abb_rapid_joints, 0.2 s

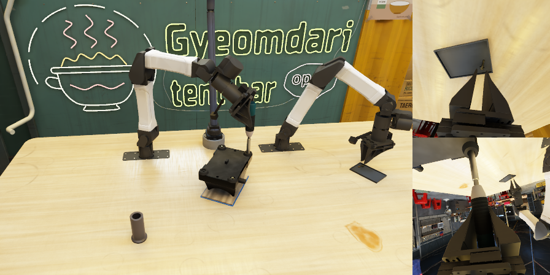R joints 63 -1 94 31 91 0, 261 92 236, 38 72 -58, -89 46 0, 31. L joints -60 21 98 58 90 36, 250 579 38, 3 4 -100, -99 -12 -4, 17. Camera 1266 -185 761, -86 10 -49, 12 99 1
T_ROB_R: MoveAbsJ [63.2,-0.6,94.3,31.3,90.8,0.2], vmax, fine, tool0;
T_ROB_R: g_MoveTo 31.4;
T_ROB_L: MoveAbsJ [-60.3,21.2,98.1,57.6,89.6,36.4], vmax, fine, tool0;
T_ROB_L: g_MoveTo 17.5;

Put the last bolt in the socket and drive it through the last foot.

T_ROB_R: MoveAbsJ [63.2,-1.7,94.3,30.1,90.8,0.2], vmax, fine, tool0;
T_ROB_R: g_MoveTo 20.8;
